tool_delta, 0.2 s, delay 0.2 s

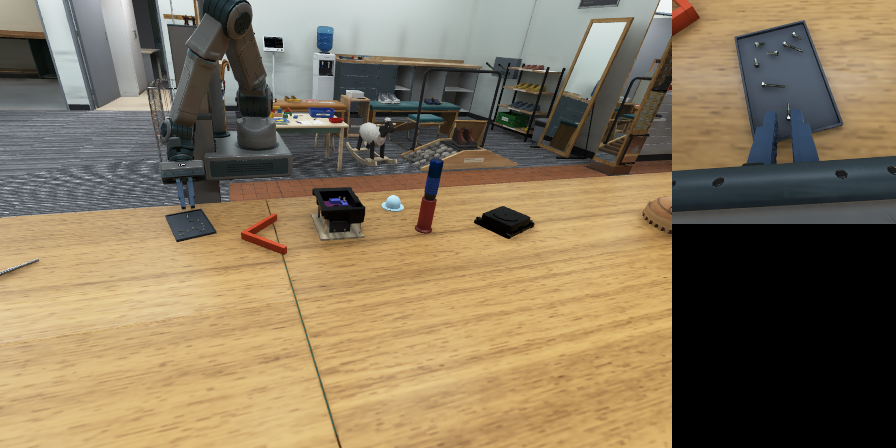R -385 426 871, 27 71 -65, -92 0 -39, 12. Base. Camera 458, 3 47 88, 100 -6 0

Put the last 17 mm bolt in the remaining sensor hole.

R499502501497500503500 B500500500
